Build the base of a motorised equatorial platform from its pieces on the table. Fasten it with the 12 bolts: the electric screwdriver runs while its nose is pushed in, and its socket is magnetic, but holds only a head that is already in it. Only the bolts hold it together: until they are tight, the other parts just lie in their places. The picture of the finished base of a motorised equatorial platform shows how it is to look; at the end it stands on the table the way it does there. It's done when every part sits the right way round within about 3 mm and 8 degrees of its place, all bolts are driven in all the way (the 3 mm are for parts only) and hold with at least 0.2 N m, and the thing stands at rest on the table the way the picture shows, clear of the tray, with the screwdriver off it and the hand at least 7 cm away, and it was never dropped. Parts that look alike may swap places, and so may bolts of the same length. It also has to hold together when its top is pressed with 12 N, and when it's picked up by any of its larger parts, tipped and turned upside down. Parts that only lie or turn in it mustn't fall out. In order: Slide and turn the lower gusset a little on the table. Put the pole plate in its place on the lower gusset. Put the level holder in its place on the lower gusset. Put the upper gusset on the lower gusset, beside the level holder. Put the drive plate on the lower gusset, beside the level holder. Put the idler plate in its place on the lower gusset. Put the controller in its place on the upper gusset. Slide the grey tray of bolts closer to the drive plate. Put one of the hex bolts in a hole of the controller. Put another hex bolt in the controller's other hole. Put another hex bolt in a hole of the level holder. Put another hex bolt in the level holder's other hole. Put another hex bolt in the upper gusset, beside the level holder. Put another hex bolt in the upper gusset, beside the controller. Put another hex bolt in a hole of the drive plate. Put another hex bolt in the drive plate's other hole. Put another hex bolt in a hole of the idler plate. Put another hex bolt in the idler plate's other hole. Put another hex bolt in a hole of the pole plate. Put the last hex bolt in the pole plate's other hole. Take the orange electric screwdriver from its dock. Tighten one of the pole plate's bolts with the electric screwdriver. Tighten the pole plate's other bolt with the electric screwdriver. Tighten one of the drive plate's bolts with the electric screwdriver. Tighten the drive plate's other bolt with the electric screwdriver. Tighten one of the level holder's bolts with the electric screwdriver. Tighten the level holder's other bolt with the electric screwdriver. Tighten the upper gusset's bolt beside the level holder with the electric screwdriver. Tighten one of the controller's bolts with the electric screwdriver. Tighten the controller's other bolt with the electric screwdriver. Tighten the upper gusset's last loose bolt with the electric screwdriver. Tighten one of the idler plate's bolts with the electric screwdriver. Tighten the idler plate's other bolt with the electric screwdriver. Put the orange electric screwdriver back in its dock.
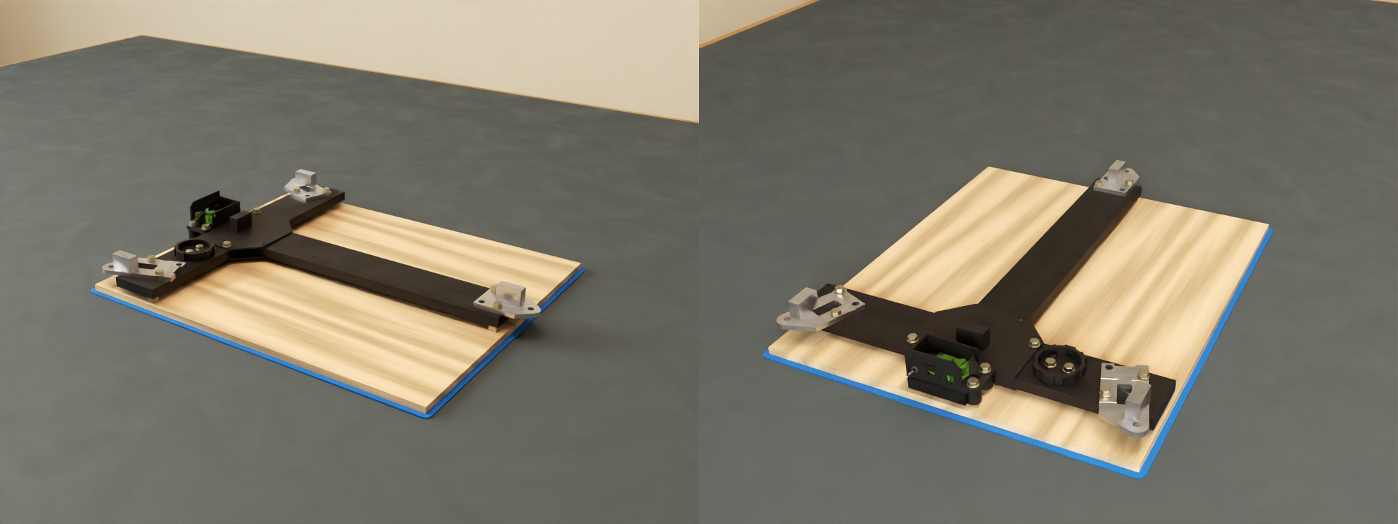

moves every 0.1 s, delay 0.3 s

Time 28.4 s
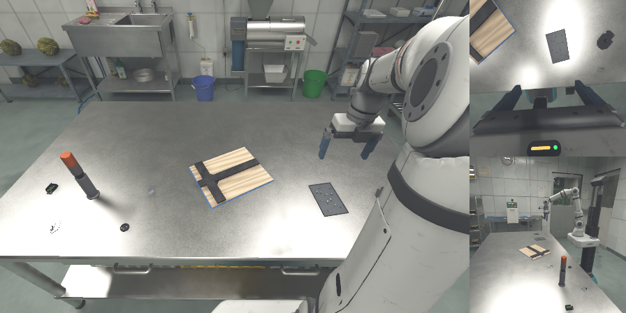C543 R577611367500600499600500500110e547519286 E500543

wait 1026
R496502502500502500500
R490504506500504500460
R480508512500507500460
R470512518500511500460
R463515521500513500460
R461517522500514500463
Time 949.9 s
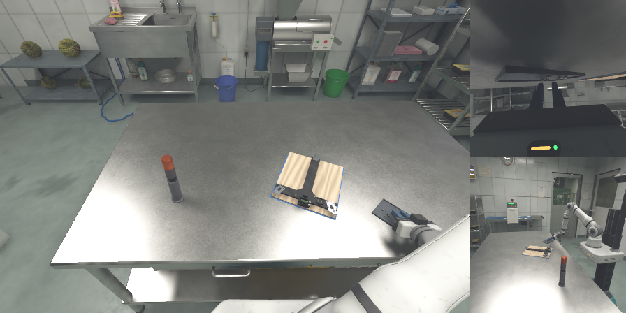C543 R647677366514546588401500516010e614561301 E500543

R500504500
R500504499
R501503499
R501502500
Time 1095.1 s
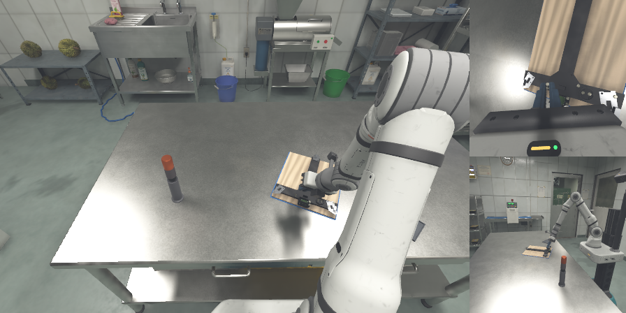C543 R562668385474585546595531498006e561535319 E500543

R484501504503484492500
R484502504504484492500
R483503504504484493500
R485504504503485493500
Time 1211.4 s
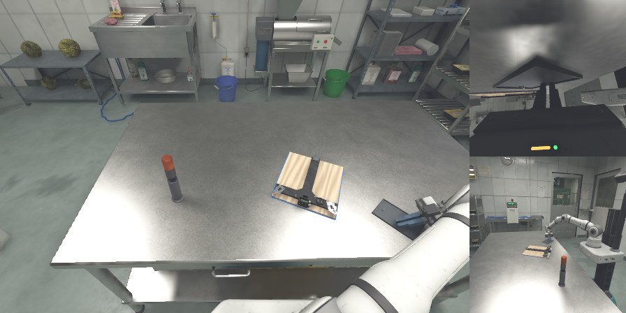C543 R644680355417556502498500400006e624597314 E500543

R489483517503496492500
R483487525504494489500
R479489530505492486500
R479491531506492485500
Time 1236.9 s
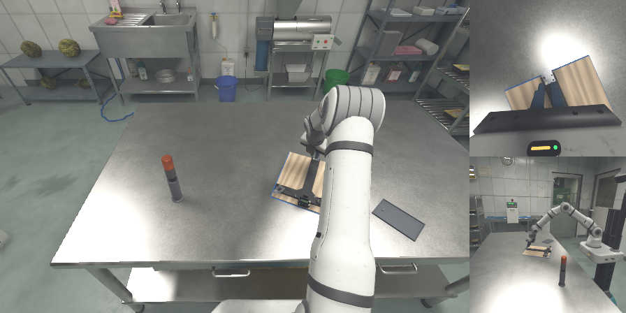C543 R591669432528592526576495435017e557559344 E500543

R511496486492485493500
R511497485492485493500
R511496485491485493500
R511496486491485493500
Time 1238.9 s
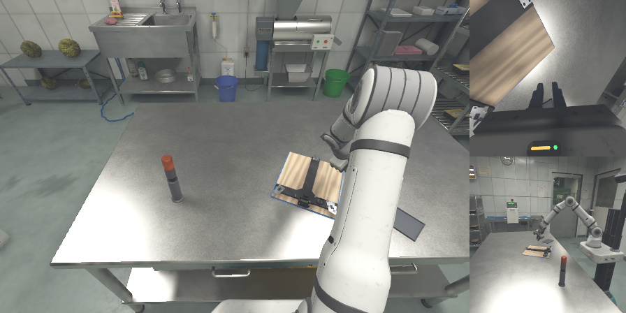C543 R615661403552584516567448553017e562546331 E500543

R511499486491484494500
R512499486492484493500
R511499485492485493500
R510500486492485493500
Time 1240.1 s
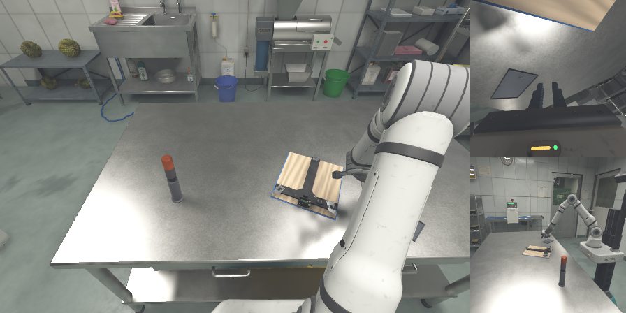C543 R630662384562573528494469595017e570541322 E500543

R512510486492484493500
R511512486492484493500
R511513486492485493500
R510514487492486494500
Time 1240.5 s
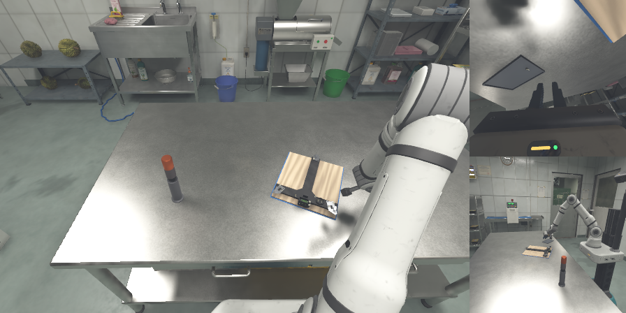C543 R634665379562571533472481594017e573541321 E500543

R508515489494489495500
R506516492496492496500
R503513496498495498500
R502509498
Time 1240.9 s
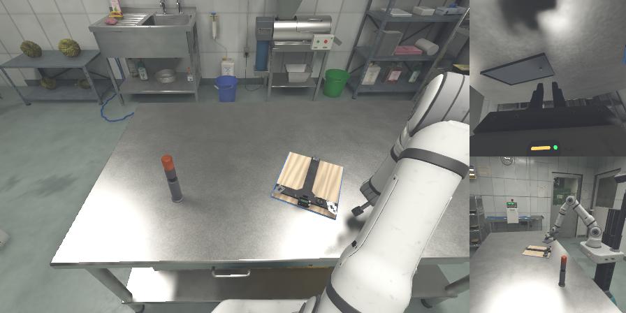C543 R639671373561569538451496587017e580544320 E500543

hold
hold
hold
hold
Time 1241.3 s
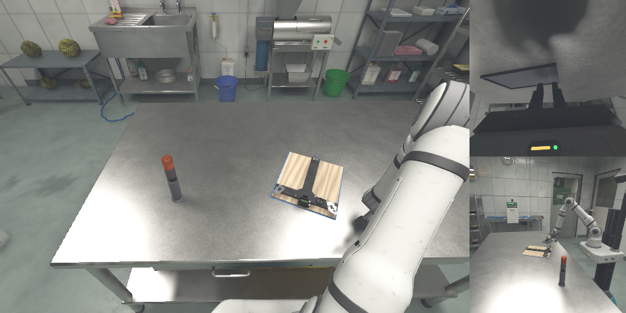C543 R640676371561569540446500584017e584548322 E500543

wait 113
R500501500
R500502500500500500493
R499502501
R499502501
R500503500
R500504500
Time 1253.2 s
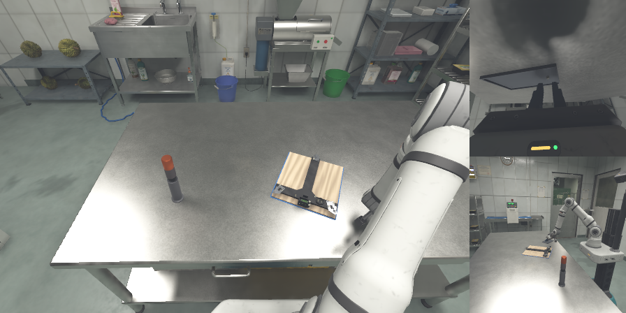C543 R640677371561569540446499584017e585549322 E500543

R500504500
R500504501
R500505500
R500505500
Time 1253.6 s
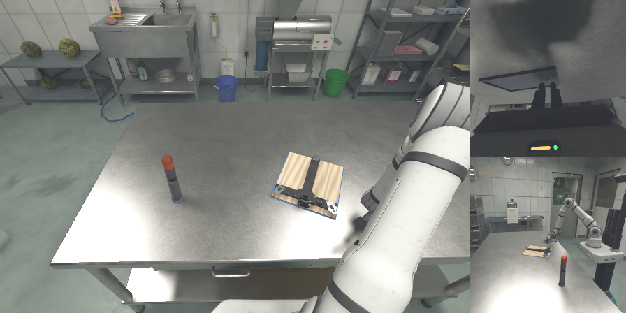C543 R640678371561569540446499584010e585550323 E500543

R500503500
R500502500
hold
hold
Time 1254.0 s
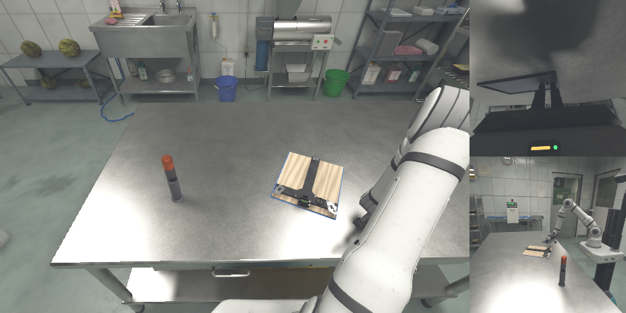C543 R640680372561569540446499584010e586551324 E500543

R500501500499500500500
hold
hold
hold
hold
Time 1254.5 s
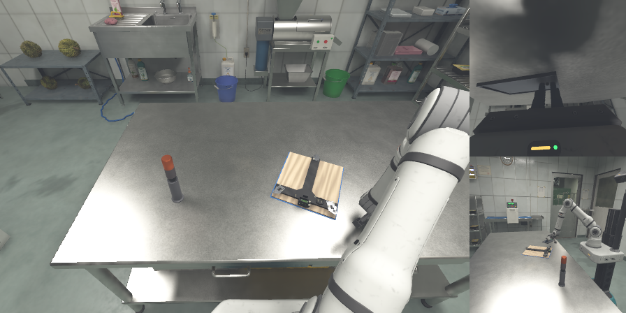C543 R640680372561569539446500584010e586552324 E500543

hold
hold
R500501499500500500497
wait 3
R500501500500500500497
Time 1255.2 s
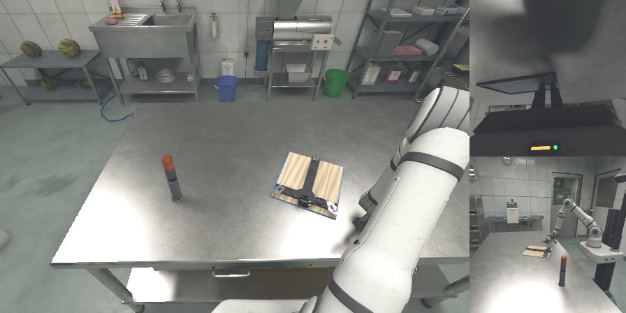C543 R640680372561569540446500584008e586552324 E500543

hold
hold
hold
hold
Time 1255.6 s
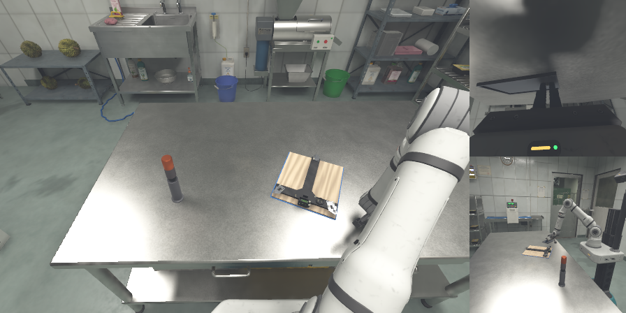C543 R640680372561568540446500584006e586552324 E500543

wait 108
R500500500
R500496500
R499491501500501500500
R497486504500502500500
R494484509500504499500
R490486515500508498500
R487489520500511498500
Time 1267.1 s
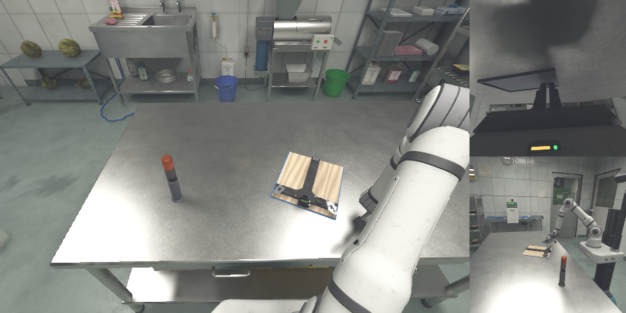C543 R640678372562568539446500584006e585550324 E500543

R485491523500512498500
R484493524501513499500
R483494524502514500500
R483495524502515502500
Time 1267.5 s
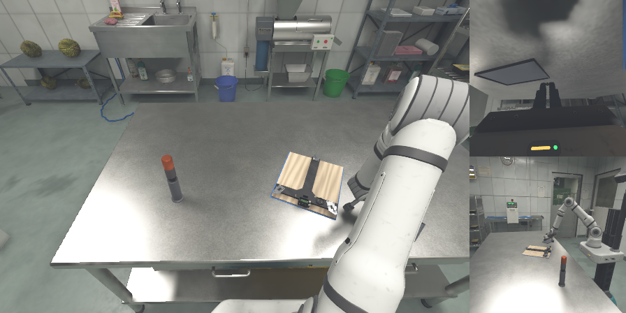C543 R635672379568567531458501591006e577548326 E500543

R484495523502516504500
R484495523503516506500
R484496522504516508500
R485497522504516509500
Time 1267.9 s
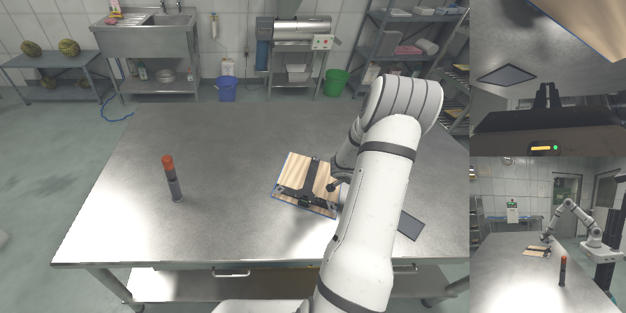C543 R628670390572567517478498598006e568550333 E500543

R486497521504515511500
R486498520505514512500
R487499518505513513500
R487499518505512514500
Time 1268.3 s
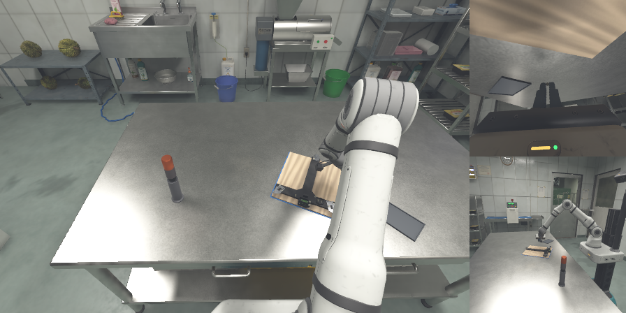C543 R620668401564577503506491599006e563554338 E500543

R488499518506512514500
R489500516506511515500
R489501516506510515500
R489500517506509515500
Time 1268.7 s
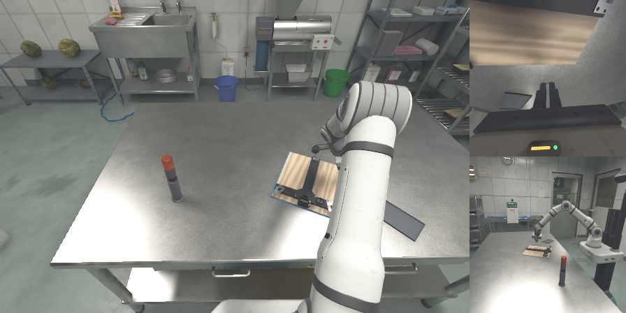C543 R615667408550587499524487596006e564556340 E500543

R489500516506509516500
R490501516506508517500
R490502516507507517500
R489501515507507516500
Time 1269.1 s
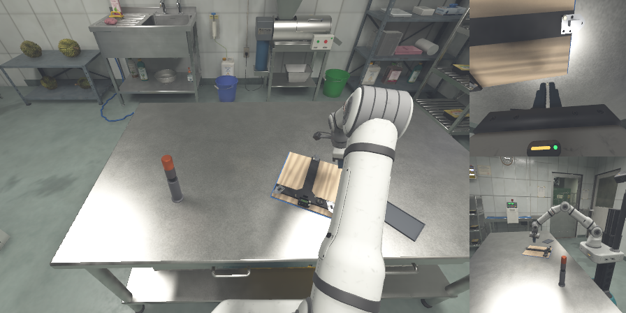C543 R610667415529596501541487590006e567559341 E500543

R489501514507507516500
R490501515508507517500
R491502515508506517500
R490502515508506517500
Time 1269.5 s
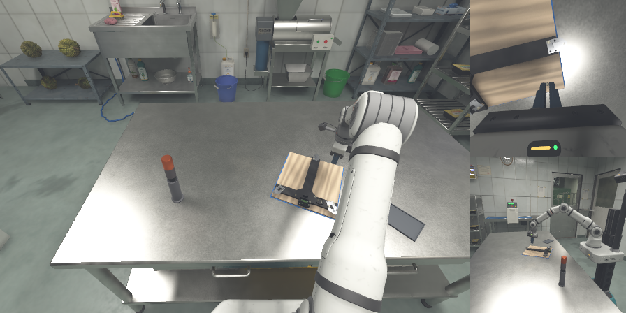C543 R605668423502599510556491583006e572563342 E500543

R489502515508506516500
R490503514508505516500
R490504513508505515500
R492505511507505513500
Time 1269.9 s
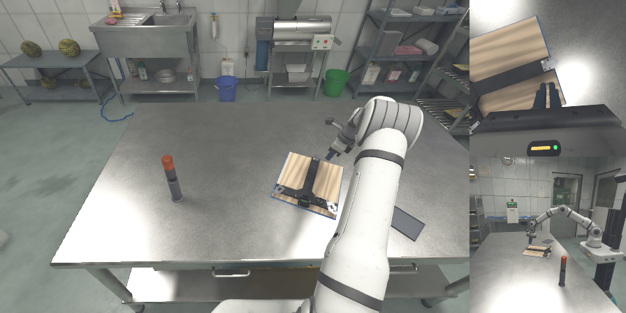C543 R600669430479595522565496576006e577568343 E500543

R494509508505503510500
R497511505504501506500
R499510502
R500506500
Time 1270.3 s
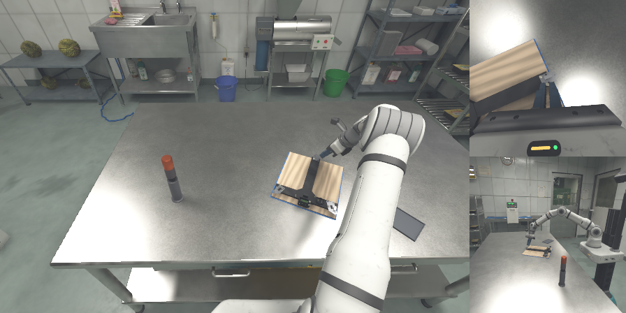C543 R597672435463587533570502572006e581573344 E500543

hold
hold
hold
hold
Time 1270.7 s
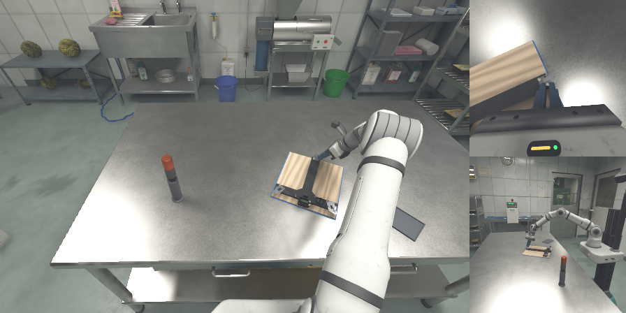C543 R597675435461585535570502572006e582575344 E500543

R500500500
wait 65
R500500500
R500501500
hold
R500502500
R500502499
R500503499
R501502500
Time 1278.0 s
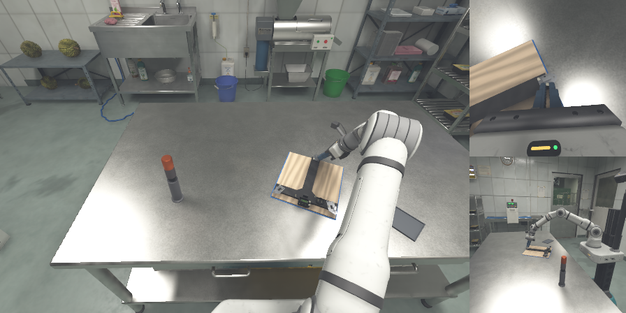C543 R597675435462586535570502571006e582575345 E500543

R501502500
R500502500
hold
hold
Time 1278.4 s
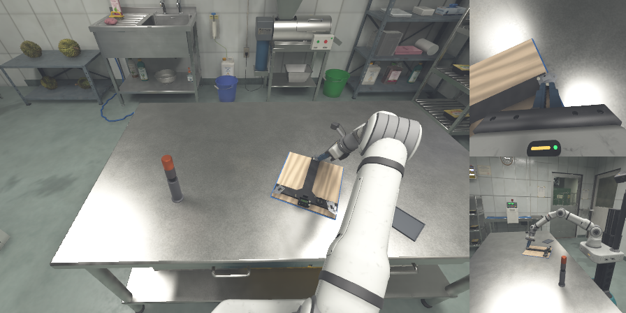C543 R597676435462585535570502572006e582576345 E500543

hold
hold
hold
hold
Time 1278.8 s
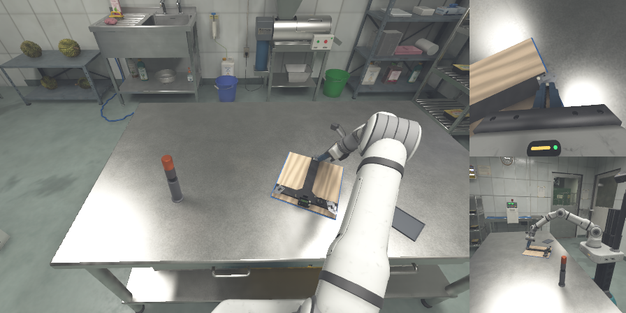C543 R597677435462585535570502571006e582576345 E500543

hold
hold
hold
hold
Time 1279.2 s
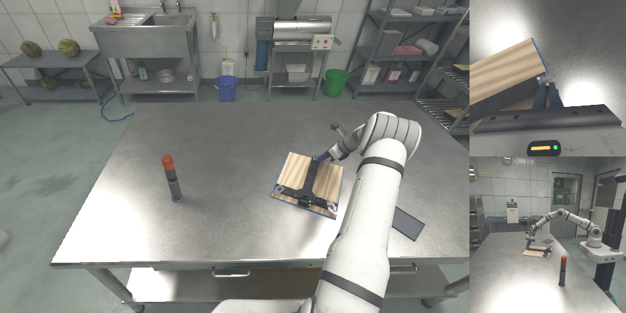C543 R597677435462586535570502571006e582576345 E500543

hold
hold
hold
hold
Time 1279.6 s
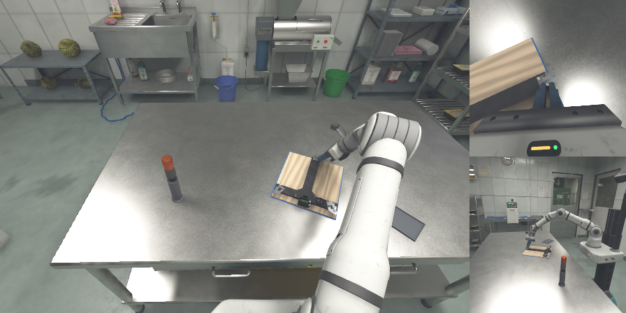C543 R597677435462585535570502571006e582576345 E500543

hold
hold
hold
hold
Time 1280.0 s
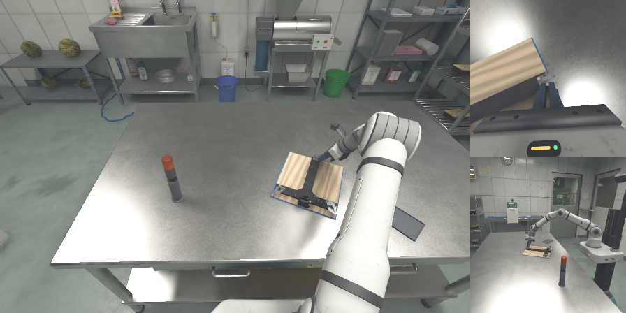C543 R597677435462585535570502571006e582576345 E500543

hold
hold
hold
hold
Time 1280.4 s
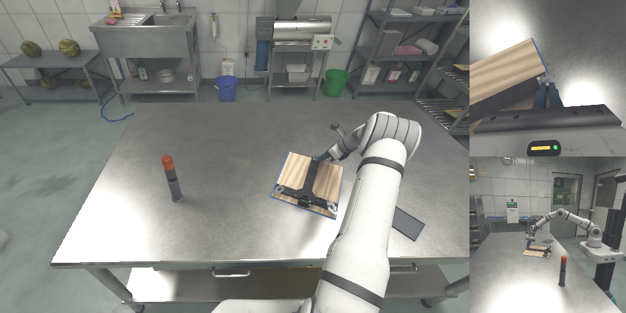C543 R597677435462585535570502571006e582576345 E500543

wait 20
R500500500500501500505
hold
R500499500500500500500
hold
R500500500
hold
hold
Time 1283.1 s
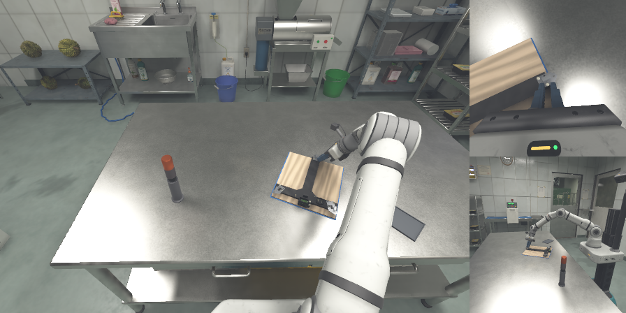C543 R597677435462586535570502571011e582576345 E500543

hold
hold
hold
hold
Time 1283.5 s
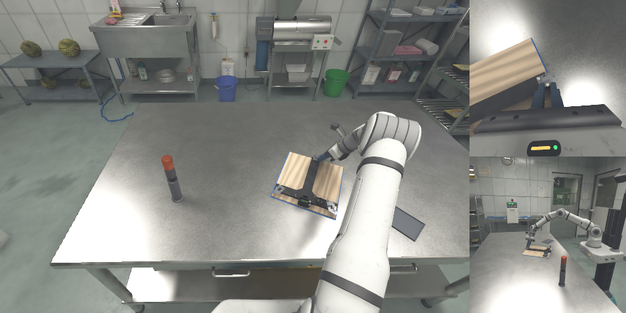C543 R597677435462586535570502571011e582576345 E500543

hold
hold
hold
hold
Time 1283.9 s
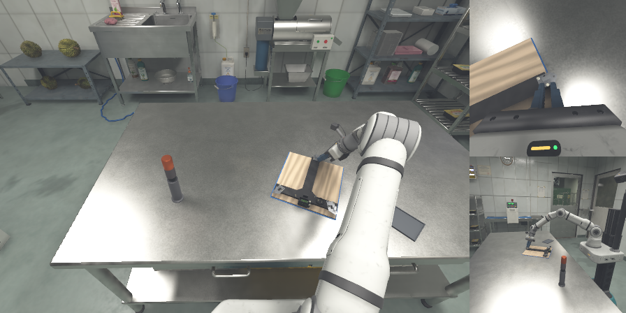C543 R597677435462586535570502571011e582576345 E500543

hold
hold
hold
hold
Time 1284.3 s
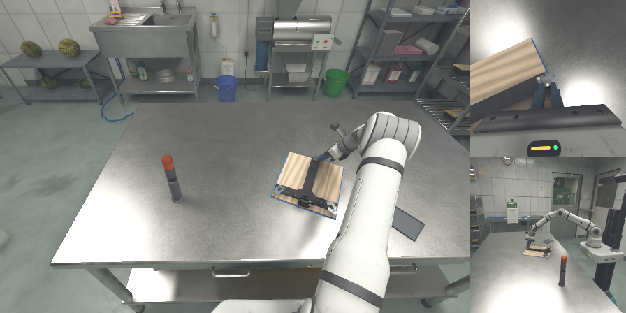C543 R597677435462586535570502571011e582576345 E500543

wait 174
R500497500
R500493500
R497486499
R493480497499502500540
R483477494497504499540
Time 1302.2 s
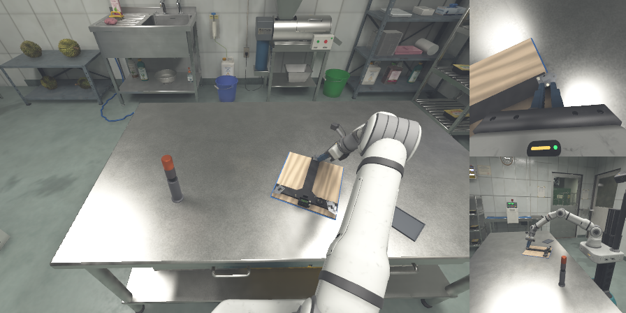C543 R597676435462586535570502571011e582576345 E500543

R471477491496507499540
R462478488495509499540
R458479485494510498537
R456480484494510498500
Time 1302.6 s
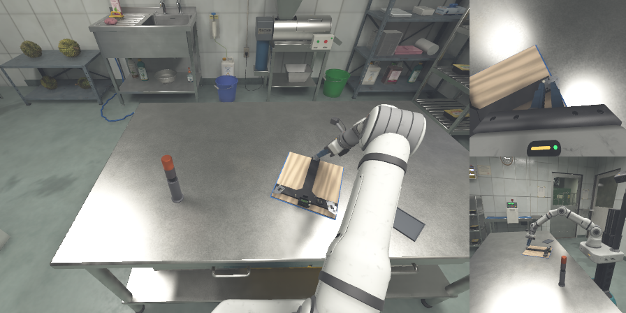C543 R593669434463586535573503569014e579569343 E500543

R454480485494511498500
R455480485494511498500
R455480485494511498500
R455480485494511499500
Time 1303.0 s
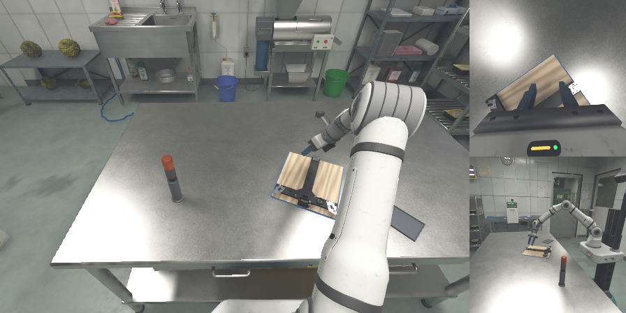C543 R575660428471590533582506557050e566553337 E500543

R455480485494511499500
R455480486494511499500
R455480485493510498500
R455480485493510498500
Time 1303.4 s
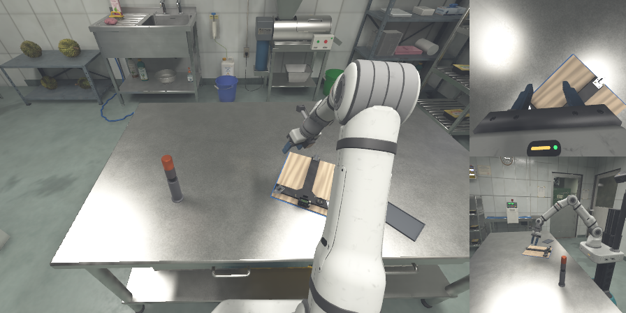C543 R556651421479593529591508541060e553542330 E500543

R455481485494511499500
R455481485494512499500
R455481486494511499500
R455481486494511498500
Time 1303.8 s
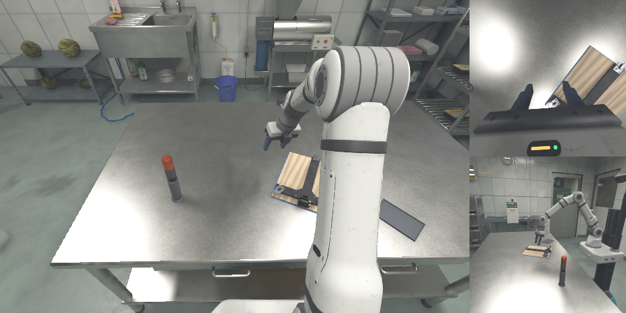C543 R536642415486596523596508525060e541535323 E500543

R455481485494511498500
R455480485494511499500
R455480485494511499500
R455481486494511499500
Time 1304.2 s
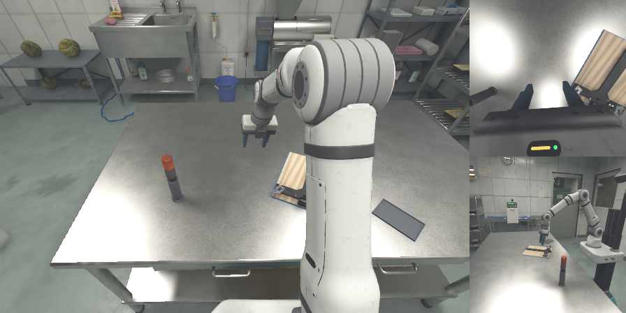C543 R516634408492598516599507508060e531532317 E500543

R455481486493511499500
R456481486494511499500
R455482485494510499500
R456484485495508499500
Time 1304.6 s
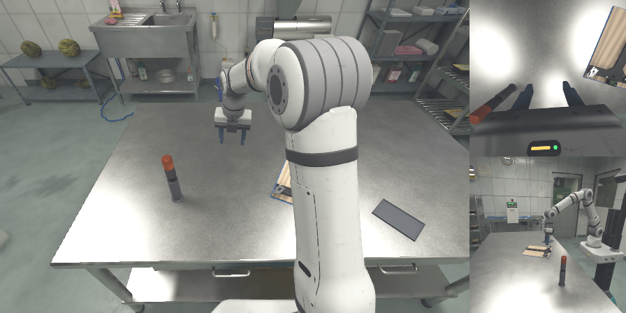C543 R496625401497600509599504490060e523531314 E500543

R459488487497505499500
R462494488498503500500
R464498488
R464502489
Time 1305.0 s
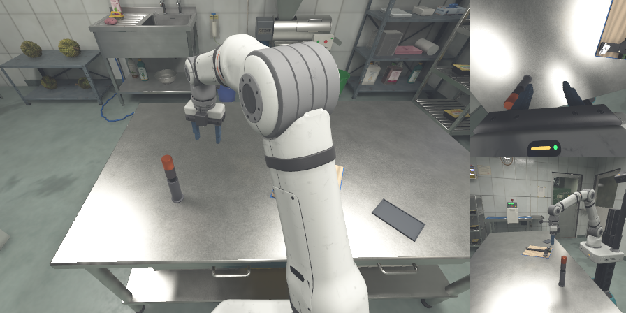C543 R477618395500600500597501475060e515532314 E500543

R464507490
R466510490
R468511490
R475509492
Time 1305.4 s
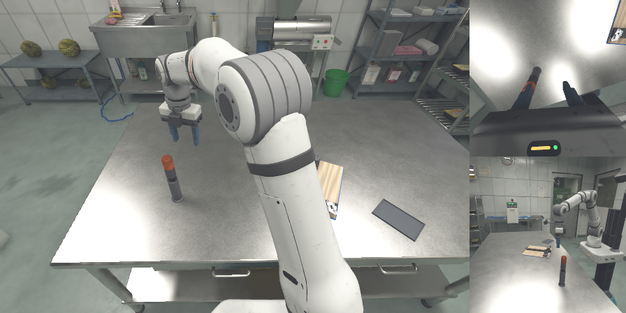C543 R458617389500600499596500473060e506536314 E500543

R483507494
R491504497
hold
hold
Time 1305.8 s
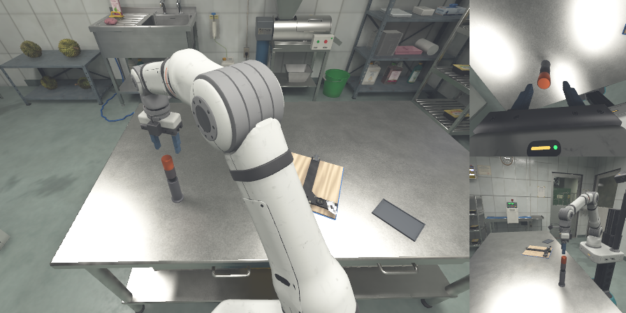C543 R446621385500600499596500473060e500539314 E500543

hold
R500500500
hold
hold
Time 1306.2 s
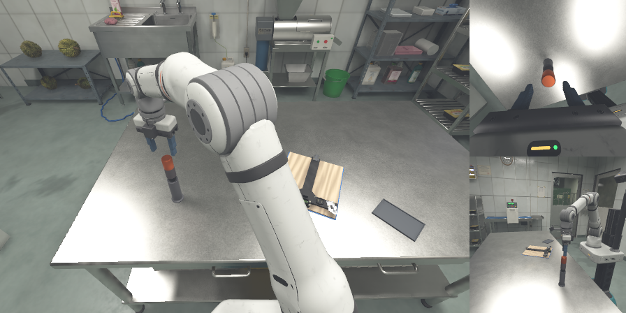C543 R445622385500600499596500473060e499539314 E500543

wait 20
R500500500
R500502500
R501506500500500500490
R501510499
R501514500
R501518500
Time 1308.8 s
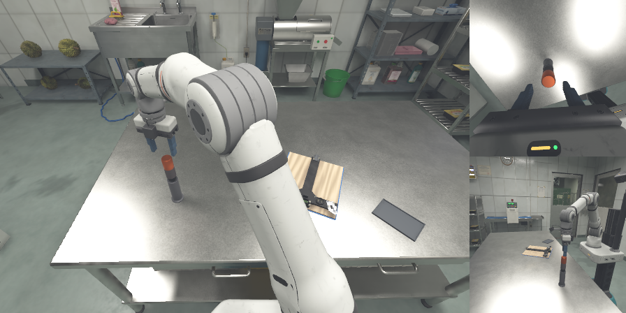C543 R444623385500600499596500473060e499539314 E500543

R501522500
R500524500
R500524500
R500523500
